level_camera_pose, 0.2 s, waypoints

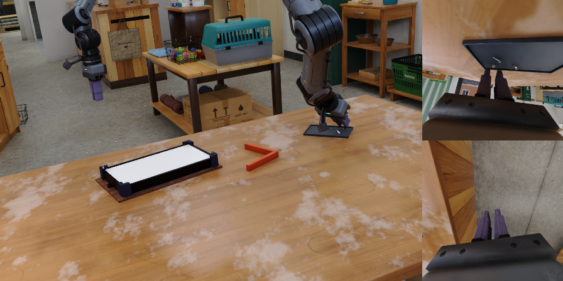R -459 431 1737, -1 100 0, -58 -1 81, 12. L 392 551 1562, 49 70 52, -72 0 69, 14. Base. Camera 583, -3 35 94, 100 10 0
R385608684499600500442499581012 L598638640549570552428500569014 B500500500

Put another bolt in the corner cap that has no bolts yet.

L598638640549570552428500569017
